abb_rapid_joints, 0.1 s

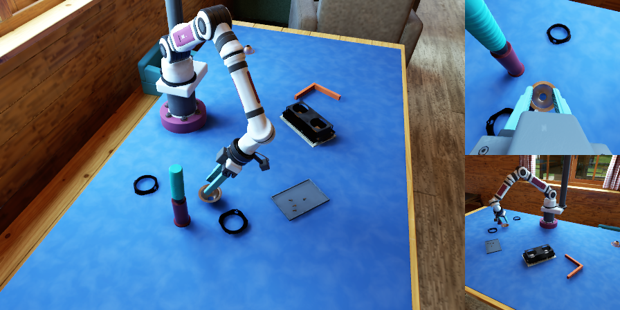R joints 38 50 89 -52 77 126, 230 -323 68, -53 -17 -83, -24 97 -5, 37. Camera 486 -901 814, -22 67 -71, 95 31 0
MoveAbsJ [38.2,49.7,89.0,-52.2,76.6,126.2], vmax, fine, tool0;
g_MoveTo 37.4;

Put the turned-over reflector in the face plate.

MoveAbsJ [44.5,42.8,96.8,-38.0,61.5,126.0], vmax, fine, tool0;
g_MoveTo 18.3;
